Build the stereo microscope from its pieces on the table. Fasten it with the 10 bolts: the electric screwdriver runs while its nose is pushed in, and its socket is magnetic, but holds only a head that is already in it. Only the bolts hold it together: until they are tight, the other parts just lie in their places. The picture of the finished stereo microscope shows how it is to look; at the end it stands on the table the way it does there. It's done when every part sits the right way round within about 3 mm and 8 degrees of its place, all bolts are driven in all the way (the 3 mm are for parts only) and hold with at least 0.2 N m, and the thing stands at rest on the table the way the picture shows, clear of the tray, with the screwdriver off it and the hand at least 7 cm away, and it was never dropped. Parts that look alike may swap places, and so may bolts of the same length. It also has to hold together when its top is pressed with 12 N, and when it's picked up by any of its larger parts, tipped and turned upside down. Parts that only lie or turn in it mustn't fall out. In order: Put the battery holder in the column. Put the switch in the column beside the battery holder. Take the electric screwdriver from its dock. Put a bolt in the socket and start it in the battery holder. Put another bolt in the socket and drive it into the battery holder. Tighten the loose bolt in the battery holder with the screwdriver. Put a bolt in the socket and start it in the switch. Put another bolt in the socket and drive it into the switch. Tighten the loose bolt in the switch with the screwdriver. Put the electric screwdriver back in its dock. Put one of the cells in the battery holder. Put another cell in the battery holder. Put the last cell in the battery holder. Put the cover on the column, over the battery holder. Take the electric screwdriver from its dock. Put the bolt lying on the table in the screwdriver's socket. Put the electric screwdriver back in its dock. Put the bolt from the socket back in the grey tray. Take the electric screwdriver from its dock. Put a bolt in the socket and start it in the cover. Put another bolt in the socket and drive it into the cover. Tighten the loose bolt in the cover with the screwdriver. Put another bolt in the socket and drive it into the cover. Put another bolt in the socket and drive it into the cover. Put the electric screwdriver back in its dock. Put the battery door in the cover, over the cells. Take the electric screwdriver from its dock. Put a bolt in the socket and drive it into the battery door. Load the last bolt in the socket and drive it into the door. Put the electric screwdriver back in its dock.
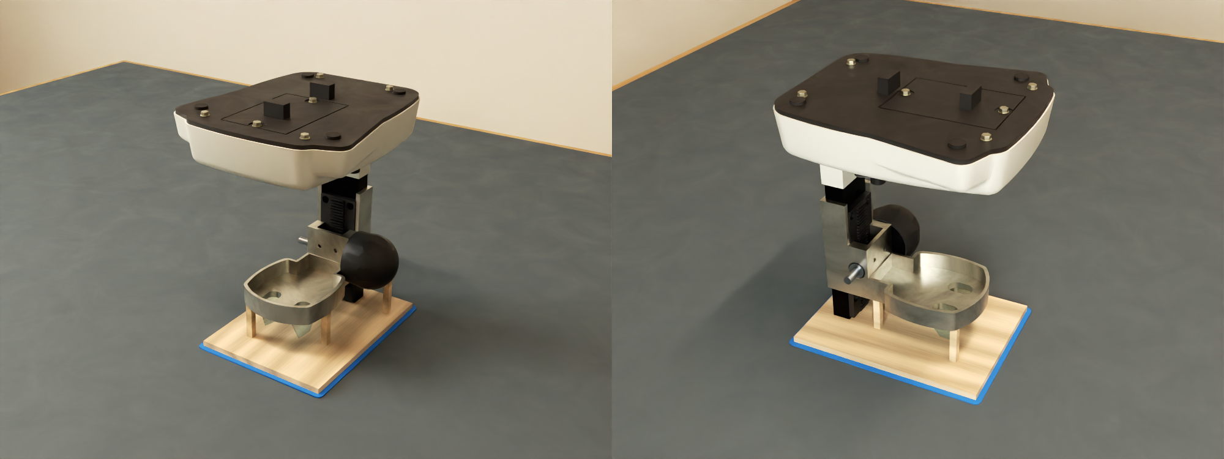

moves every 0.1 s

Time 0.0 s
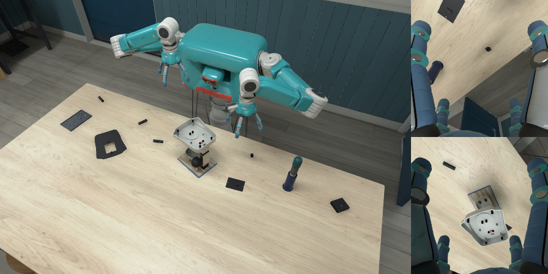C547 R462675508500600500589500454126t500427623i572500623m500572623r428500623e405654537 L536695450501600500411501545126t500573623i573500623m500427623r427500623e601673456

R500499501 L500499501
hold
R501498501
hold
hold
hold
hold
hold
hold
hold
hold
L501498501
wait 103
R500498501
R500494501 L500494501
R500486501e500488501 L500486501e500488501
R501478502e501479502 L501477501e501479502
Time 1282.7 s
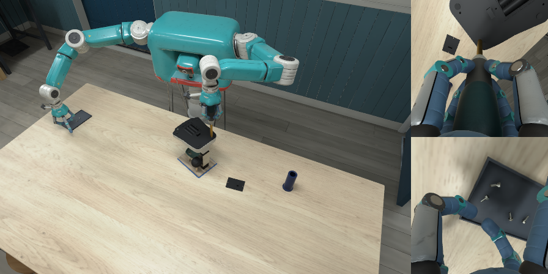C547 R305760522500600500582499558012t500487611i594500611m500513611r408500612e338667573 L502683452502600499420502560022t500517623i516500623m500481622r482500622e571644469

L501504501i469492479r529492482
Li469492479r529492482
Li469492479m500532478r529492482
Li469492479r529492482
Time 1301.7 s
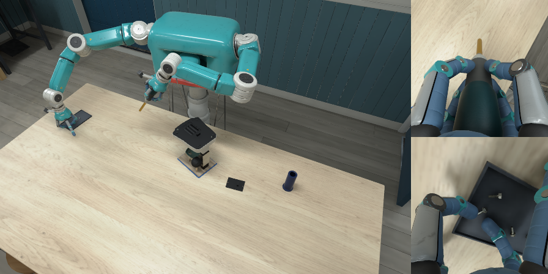C547 R305767523500600500580500560012t500488611i592500612m500513611r408500612e339672572 L436689491446583516436447556022t500517623i516500623m500481622r482500622e533660465

Li469492478m499532478r529492481
Rt500492506 Li469492478m499532478r529492481
Li469492478m499532478r529492481
R500503501 Li469492478m499532478r529492481
R500502502 Li470492478m499532478r529492481
Rt500492506 Li470492478m499532478r529492481
R499502503 Li470492478m499532478r529492481
R499504502 Li470492478m499532478r529492481
Rt500492505 Li470492479m499532478r529492481
Li470492479m499532478r529492481
Li470492479m499532478r529492481
Li470492478m499532478r529492481
R500504502 Li470492478m499532478r529492481
Li470492479m499532478r529492481
Li470492479m499532478r529492481
Li470492479m499532478r529492481
Rt500492505 Li470492479m499532478r529492481
Li470492479m499532478r529492481
Li470492479m499532478r529492481
Li470492479m499532478r529492481
Li470492479m499532478r529492481
Li470492479m499532478r529492481
Rt500492505 Li470492479m499532478r529492481
Li470492479m499532478r529492481
Li470492479m499532478r530492481
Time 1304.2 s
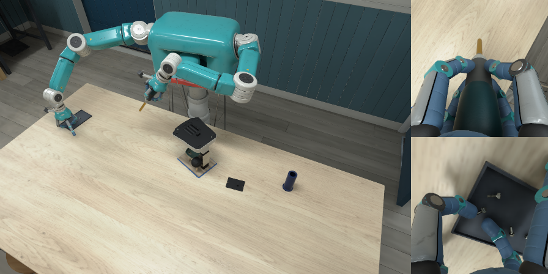C547 R305767523500600500580500560013t500487611i592500612m500513611r408500612e339672572 L436689491446583516436447556022t500517623i516500623m500481622r482500622e533660465

Li470492479m499532478r530492481
R499503502 Li470492479m499532478r530492481
R499501502 Li470492479m499532478r529492481
R498501502r498500498 Li470492479m499532478r529492481
R498502502 Li470492479m499532478r529492481
R498503502t500493505i502500498 Li470492479m499532478r529492481
R498504502r498500498 Li470492479m499532478r529492481
Ri504500496 Li470492479m499532478r529492481
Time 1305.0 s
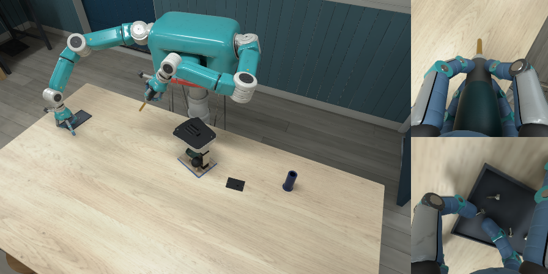C547 R305767523500600500580500560013t500487611i592500612m500513611r409500613e339672572 L436689491446583516436447556022t500517623i516500623m500481622r482500622e533660465

Li470492479m499532478r529492481
Li470492479m499532478r530492481
Rr496500497 Li470492479m499532478r530492481
Rt500493506 Li470492479m499532478r530492481
Li470492479m499532478r529492481
Rr497500497 Li470492479m499532478r529492481
Rr497500497 Li470492479m499532478r530491481
Ri502500498r497500497 Li470492479m499532478r530491481
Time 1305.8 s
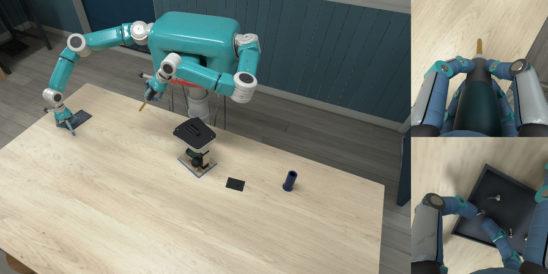C547 R305767523500600500580500560012t500487611i592500612m500513611r407500612e339672572 L436689491446583516436447556022t500517623i516500623m500481622r482500622e533660465

Rr498500498 Li470492479m499532478r530491481
Ri504500496 Li470492479m499532478r530491481
Li470492479m499532478r530491481
Rt500492506r496500496 Li470492479m499532478r530491481
Li470492479m499532478r530491481
Li470492479m499532478r530491481
Li470492479m499532478r530491481
Li470492479m499532478r530491481
Rt500494505 Li470492479m499532478r530491481
Rt500503502m500495500 Li470492479m499532478r530491481
Rt500504500 Li470492479m499532478r530491481
R500504503t500504500 Li470492479m499532478r530491481
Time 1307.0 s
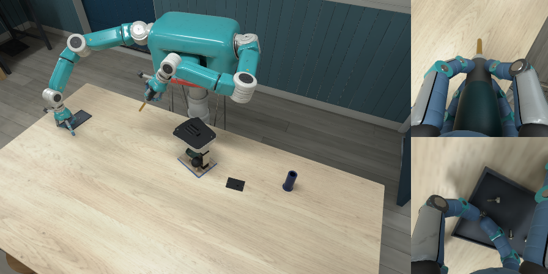C547 R304767523500600500580500560004t500492610i592500612m500509611r408500612e339672572 L435689491446583516436447556022t500517623i516500623m500481622r482500622e533660465

Rt500504501m500495500 Li470492479m499532478r530491481
Rm500495500 Li470492479m499532478r530491481
Rt500503502 Li470492479m499532478r530491481
Rt500499500m500499499 Li470492479m499532479r530491481
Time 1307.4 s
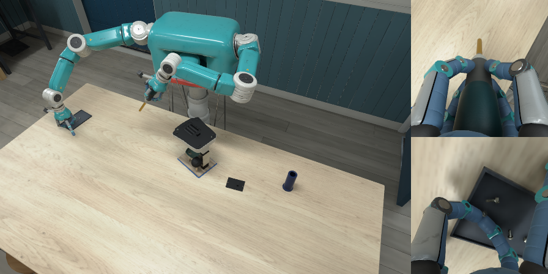C547 R304767523500600500580500560000t500495611i592500612m500506612r408500612e339672572 L436689491446583516436447556022t500517623i516500623m500481622r482500622e533660465

Rt500501498i501500499m500496496r499500499 Li470492479m499532479r530491481
Ri499500501r501500500 Li470492479m499532478r530491481
Ri498500501m500497498r502500501 Li470492479m499533477r530491481
Rt500501500i498500501r501500501 Li470492479m499533477r530491481
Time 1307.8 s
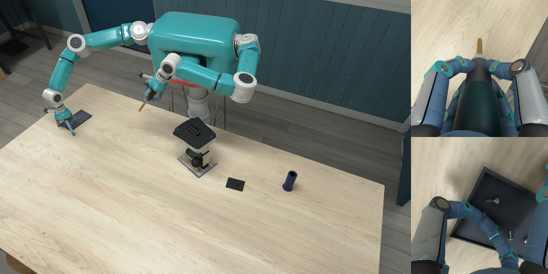C547 R304768523500600500580500560000t500495609i590500614m500506610r411500614e339672572 L435689491446583516436447556022t500517623i516500623m500481622r482500622e533660465

Li470492479m499533477r530491481
Ri495500503 Li470492479m499533478r530491481
Ri494500504r501500500 Li470492479m499533478r530491481
Rr501500501 Li470492479m499533477r530491480
Li470491479m499533477r530491481
Rt500503498m500494496r503500502 Li470491479m499533477r530491480
Rt500506496i495500503m500490492r502500501 Li470491479m499533477r530491480
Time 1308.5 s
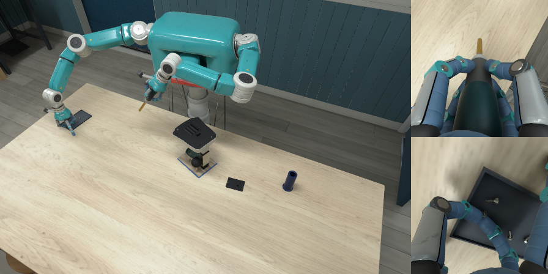C547 R304768523500600500580500560000t500495610i588500615m500506610r410500614e339672572 L435689491446583516436447556022t500517623i516500623m500481622r482500622e533660465

R501500501t500506495i494500504m500488491r502500502 Li470491479m499533477r530491480
R500498501t500507494m500487490r505500503 Li470491479m499533477r530491480
R501493501t500508494 Li470491479m499533477r530491480
R501486500i494500503r506500504 Li470491479m499533477r530491480
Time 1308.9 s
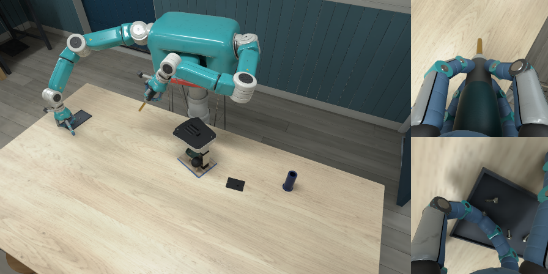C547 R304767524500600501580499560000t500495610i586500616m500506610r412500615e339672572 L435689491446583516436448556022t500517623i516500623m500481622r482500622e533660465

R506480499499504498500i494500503r506500503 Li470491479m499533477r530491480
R517476497499513495500i494500503m500487489r506500503 Li470491479m499533477r530491480
R530475494499521492500i495500503r505500503 Li470491479m499533477r530491480
R540478493499527489500i496500502r506500503 Li470491479m499533477r530491480
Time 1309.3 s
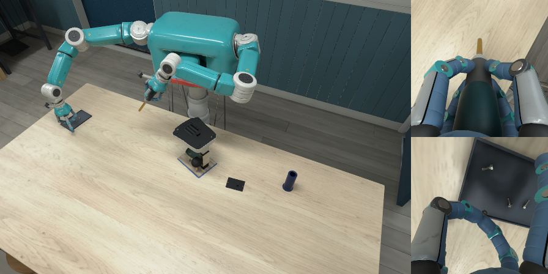C547 R311758522507600499589495545000t500495610i578500621m500506611r420500620e338665576 L435689491446583516436448556022t500517623i516500623m500481622r482500622e533660465

R546482492500530486500 Li470491479m499533477r530491480
R548485490501532485500t500508493r503500501 Li470491479m499533477r530491480
R549487488503532485500 Li470491479m499533477r530491480
R550489487504532484500 Li470491479m499533477r530491480
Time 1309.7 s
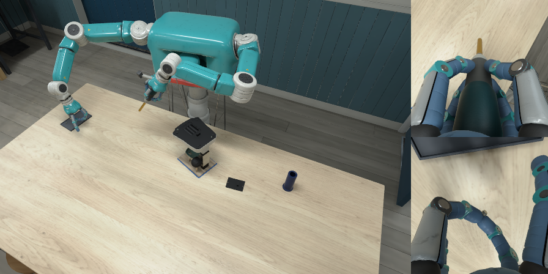C547 R332752517525596493597475500000t500495610i576500622m500506611r424500622e337660579 L435689491446583516436448556022t500517623i516500623m500481622r482500622e533660465

R550490488506532483500e500495498 Li470491479m499533477r530491480
R549491489508531482500 Li470491479m499533477r530491480
R549491489509531482500m500487490 Li470491479m499533477r530491480
R550492489511530482500 Li470491479m499533477r530491480
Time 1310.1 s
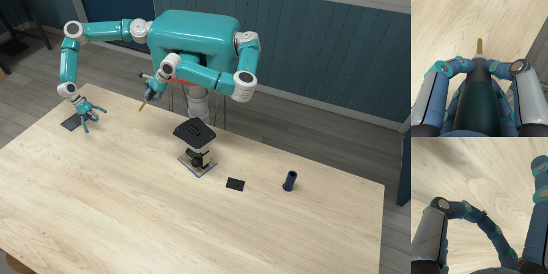C547 R354748512544589486576455454000t500495610i576500622m500506611r424500622e337659578 L435689491446583516436448556022t500517623i516500623m500481622r482500622e533660466

R549489488512528482500 Li470491479m499533477r530491480
R549488488514527481500 Li470491479m499533477r530491480
R548488489515527480500 Li470491479m499533477r530491480
R548489490516526480500 Li470491479m499533477r530491480
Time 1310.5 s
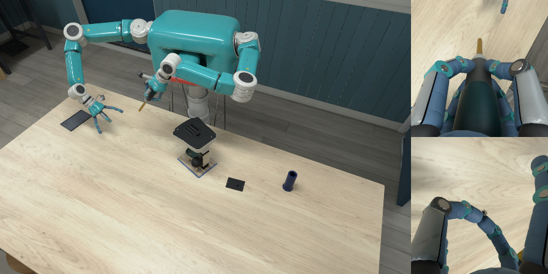C547 R376744506561577482536452420000t500495610i576500622m500506611r424500622e338661575 L435689491446583516436448556022t500517623i516500623m500481622r482500622e533659466

R548489491517525480500 Li470491479m499533477r530491480
R548488491519523480500 Li470491479m499533477r530491480
R545488492518520481500 Li470491479m499533477r530491480
R537491493515516484500 Li470491479m499533477r530491480
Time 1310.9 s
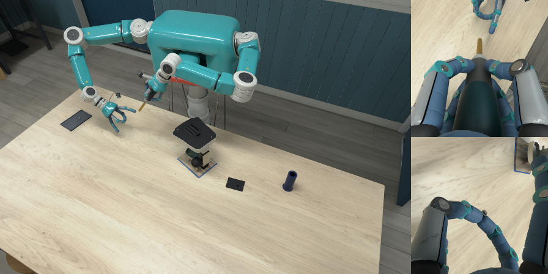C547 R397739502574563477494473404000t500495610i576500622m500506611r424500622e338663570 L435689491446583516436448556022t500517623i516500623m500481622r482500622e533659466

R525494495510511489500 Li470491479m499533477r530491480
R512496498505505495500 Li470491479m499533477r530491480
Li470491479m499533477r530491480
Li470491479m499533477r530491480
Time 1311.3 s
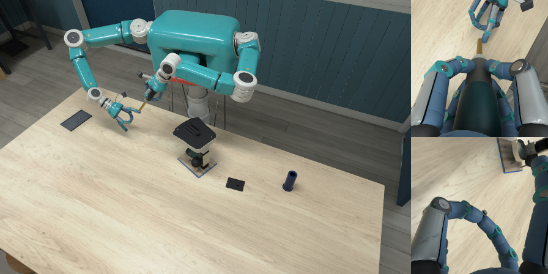C547 R404738501578558476482484403000t500495610i576500622m500506611r424500622e339665568 L435689491446583516436448556022t500517623i516500623m500481622r482500622e533659466

Rm500488490 Li470491479m499533477r530491480
Li470491479m499533477r530491480
Rt500510490m500485487 Li470491479m499533477r530491480
Rt500513488m500482484 L500498501i470491479m499533477r530491480
Rm500481483 L498501502i470491479m499533477r530491480
Rt500513487 L492510504i470491479m499533477r530491480
Rm500481482 L487519505i470491479m499533477r530491480
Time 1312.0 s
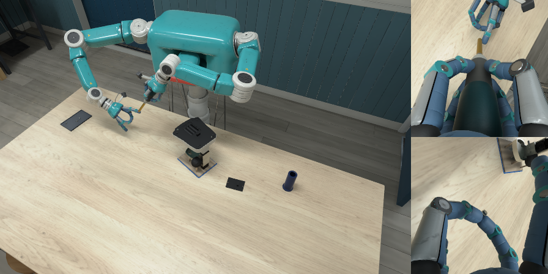C547 R404738501578558476482483403000t500495610i576500622m500506611r424500622e339665568 L434690491446583516436447556022t500517623i516500623m500481622r482500622e532661466

L483524506i470491479m499533477r530491480
L483524506i470491479m499533477r530491480
L485521507i470491479m499533477r530491480
L488516507i470491479m499533477r530491480
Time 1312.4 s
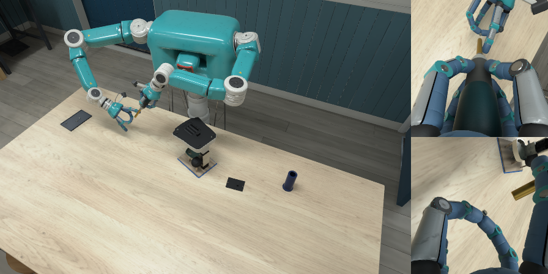C547 R404738501578558476482483403000t500495610i576500622m500506611r424500622e339665568 L427701494446583516436448556022t500517623i516500623m500481622r482500622e525667468

L492509505i470491479m499533477r530491480
L495503502i470491479m499533477r530491480
L498499501i470491479m499533477r530491480
Rm500481483 L500498501i470491479m499533477r530491480
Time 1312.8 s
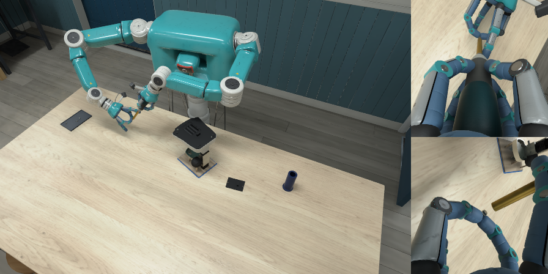C547 R404738501578558476482483403000t500495610i576500622m500506611r424500622e339665568 L424706495446583516436448556022t500517623i516500623m500481622r482500622e523668469

Li470491479m499533477r530491480
Li470491479m499533477r530491480
Li470491479m499533477r530491480
Li470491479m499533477r530491480
Li470491479m499533477r530491480
Li470491479m499533477r530491480
Li470491479m499533477r530491480
Li470491479m499533477r530491480
Li470491479m499533477r530491480
Li470491479m499533477r530491480
Li470491479m499533477r530491480
Li470491479m499533477r530491480
R500498501t500513486 L501497500i470491479m499533477r530491480
R499497501 L502495500i470491479m499533477r530491480
R494494502 L506489499i470491479m499533477r530491480
R488491504 L511482498i470491479m499533477r530491480
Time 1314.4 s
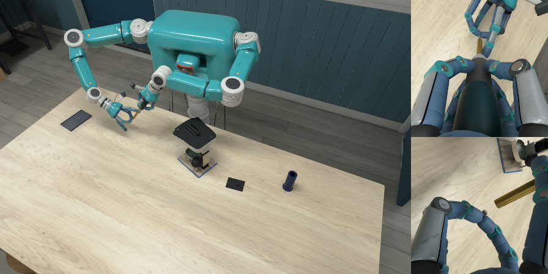C547 R403738501578558476482484403000t500495610i576500622m500506611r424500622e339665569 L424705495446583516436448556022t500517623i516500623m500481622r482500622e524667469

R479492507500500503500 L516473497i470491479m499533477r530491480
R469496511502500507500 L520465495i470491480m499533477r530491480
R460500515504500511500 L521465495i470491479m499533477r530491480
R455505517504500513500 L519470495i470491479m499533477r530491480
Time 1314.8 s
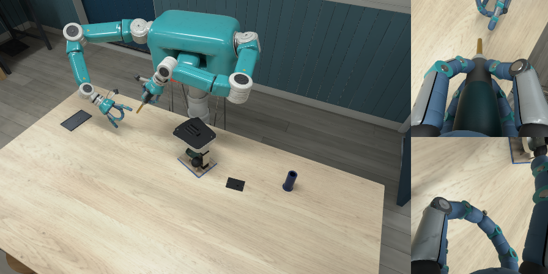C547 R390736505572565477483485403000t500495610i576500622m500506611r424500622e338659574 L433692492446583515436447556022t500517623i516500623m500481622r482500622e531661466

R452508517504500514500 L512479497i470491479m499533477r530491480
R451510516505500514500 Li470491480m499533477r530491480
R450510517505500514500 Li470491480m499533477r530491480
R452509518504500514500 Li470491480m499533477r530491480
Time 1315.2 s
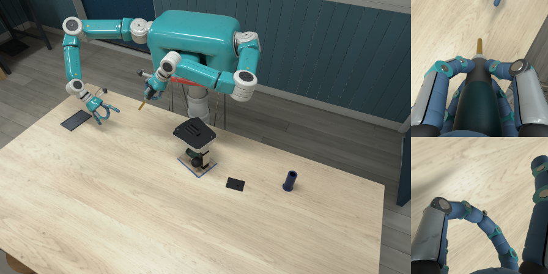C547 R368741512557580482486488402000t500495610i576500622m500506611r424500622e338654579 L435687491446583516436448556022t500517623i516500623m500481622r482500622e533659466

R453509518504500514500m500482484 Lt500480488i470491479m499533477r530491480
R455510518505500514500 Li470491479m499533477r530491480
R455510518505500514500 Li470491479m499533476r530491480
R453510517504500515500 Li470491479m499533476r530491480
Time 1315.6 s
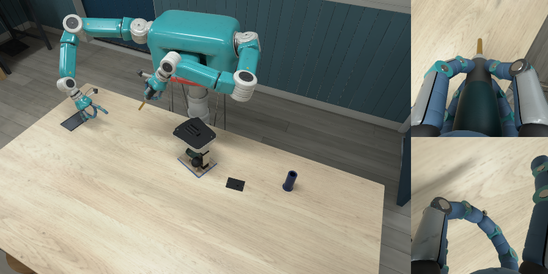C547 R347747520539591488488492401000t500495610i576500622m500506611r424500622e338653582 L435687491446583516436448556022t500517623i516500623m500481622r482500622e533659466

R452510517504500515500 Li470491479m499533476r530491480
R452511515505500514500 Li470491479m499533476r530491480
R452512514505500514500 Li470491480m499533477r530491480
R453514515505500514500 Li470491480m499533477r530491480
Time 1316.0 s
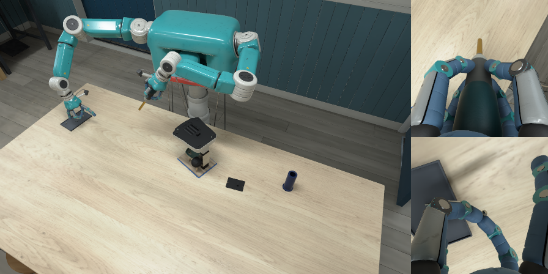C547 R325752526519598494490496401000t500495610i576500622m500506611r424500622e338654581 L435687491446583516436448556022t500517623i516500623m500481622r482500622e533659466

R456517516504500513500 Li470491479m499533476r530491480
R460521516503500512500 Li470491479m499533476r530491480
R471520511502500510500 Li470491479m499533476r530491480
R485517505502500506500 Li470491480m499533477r530491480
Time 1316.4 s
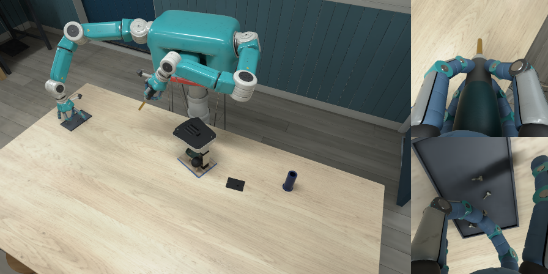C547 R309760532504600499490499401000t500495610i576500622m500506611r424500622e337660578 L435687491446583516436448556022t500517623i516500623m500481622r482500622e533659466

R494512502 Li470491480m499533477r530491480
R498509500 Li470491479m499533476r530491480
R499507499 Li470491479m499533476r530491480
R500505499 Li470491479m499533477r530491480
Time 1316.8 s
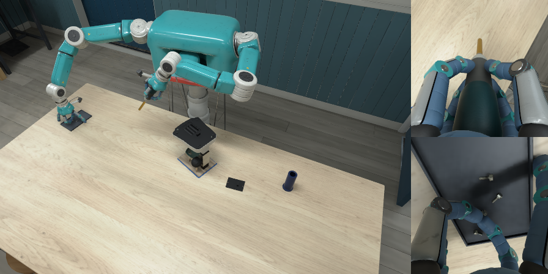C547 R306766532500600500490500400000t500495610i576500621m500506611r424500621e338664575 L435687491446583516436448556022t500517623i516500623m500481622r482500622e533659466

R501504500r501500501 Li470491479m499533477r530491480
Rt500514485 Li470491480m499533477r530491480
Li470491480m499533477r530491480
Li470491480m499533477r530491480
Li470491479m499533476r530491480
Rt500513486m500483485 Li470491479m499533476r530491480
Rt500507494i499500501m500491494 Li470491480m499533477r530491480
Rt500499500i500500501m500499500r501500500 Li470491479m499533477r530491480
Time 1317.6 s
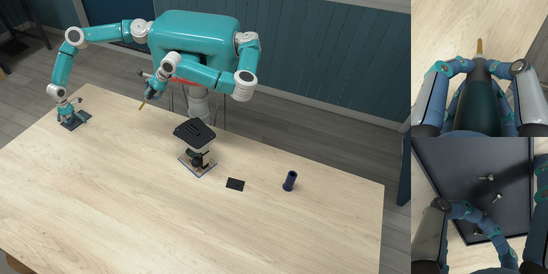C547 R306766532500600500490500401000t500495610i578500621m500506611r424500622e338664575 L436687491446583516436447556022t500517623i516500623m500481622r482500622e533659466

Rt500498500i499500500m500502500r499500500 Li470491480m499533477r530491480
Rt500497500i500500499m500503500r499500500 Li470491480m499533477r530491480
Rt500496500i499500500m500505500r499500500 Li470491479m499533476r530491480
Rt500495500i506500497m500506500r495500498 Li470491479m499533476r530491480
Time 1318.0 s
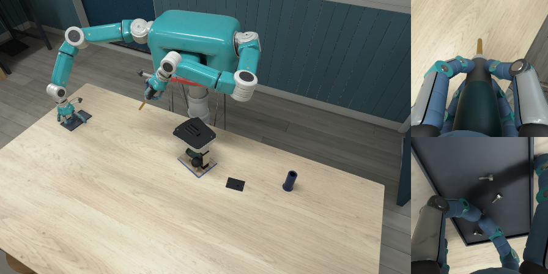C547 R306766532499600500490500401004t500491610i578500620m500509611r423500621e338664575 L436687491446583516436447556022t500517623i516500623m500481622r482500622e533659466

Ri509500496r488500493 Li470491480m499533477r530491480
Rt500497501i514500492r486500491 Li470491479m499533477r530491480
Ri512500492r485500490 Li470491480m499533477r530491480
Ri511500491r484500487 Li470491479m499533476r530491480
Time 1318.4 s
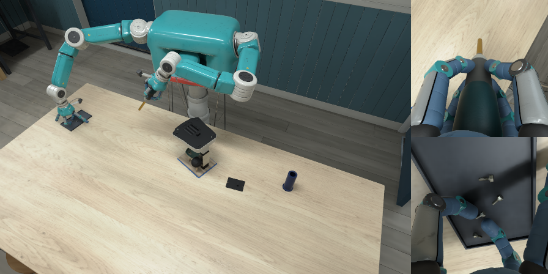C547 R306768532500600500490500400011t500488611i591500613m500512611r409500613e338665575 L435687491446583516436448556022t500517623i516500623m500481622r482500622e533659466

Ri512500489r487500489 Li470491479m499533476r530491480
Ri505500495m500500501r496500496 Li470491480m499533477r530491480
R500498501t500499501i501500499r501500501 Li470491480m499533477r530491480
R500497501i498500502 Li470491480m499533477r530491480
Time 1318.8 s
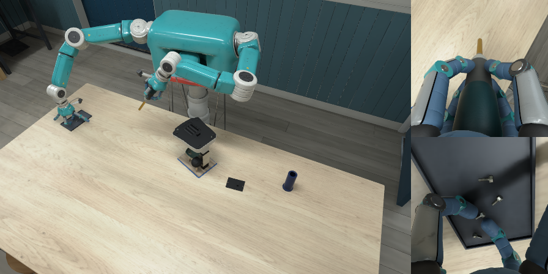C547 R306767532500600500490500400011t500488611i598500607m500512611r403500608e338665575 L435687491446583516436448556022t500517623i516500623m500481622r482500622e533659466

R500495501r501500501 Li470491479m499533476r530491480
R500491500t500499500i499500501 Li470491479m499533476r530491480
R499487499 Li470491480m499533477r530491480
R497484498 Li470491480m499533477r530491480
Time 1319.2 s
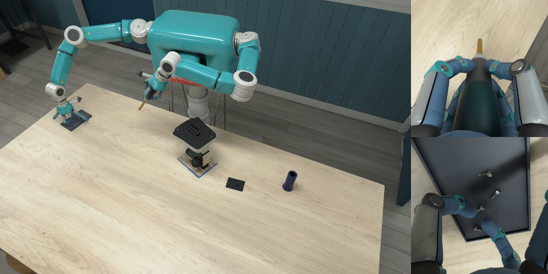C547 R306764532500600500490500400013t500487611i596500608m500513611r404500609e338663576 L435687491446583516436448556022t500517623i516500623m500481622r482500622e533659466

R495483497 Li470491480m499533477r530491480
R495484497t500501500 Li470491479m499533476r530491480
R496488498 Li470491479m499533476r530491480
Li470491480m499533477r530491480
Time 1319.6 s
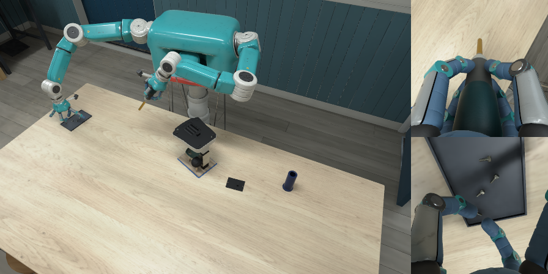C547 R304759530500600500490500400012t500487611i596500608m500513611r404500609e338660576 L435687491446583516436448556022t500517623i516500623m500481622r482500622e533659466

R500497500 Li470491480m499533477r530491480
Li470491480m499533477r530491480
Li470491479m499533476r530491480
Li470491479m499533476r530491480
Li470491479m499533476r530491480
Li470491480m499533477r530491480
Li470491480m499533477r530491480
Li470491479m499533476r530491480
Li470491479m499533476r530491480
Li470491479m499533476r530491480
Li470491480m499533477r530491480
Li470491480m499533477r530491480
Li470491479m499533476r530491480
Li470491479m499533476r530491480
Li470491479m499533476r530491480
Li470491480m499533477r530491480
Li470491480m499533477r530491480
Li470491479m499533476r530491480
Li470491479m499533476r530491480
Li470491479m499533476r530491480
Li470491480m499533477r530491480
Li470491480m499533477r530491480
Li470491479m499533476r530491480
R500498500500497500500 Li470491479m499533476r530491480
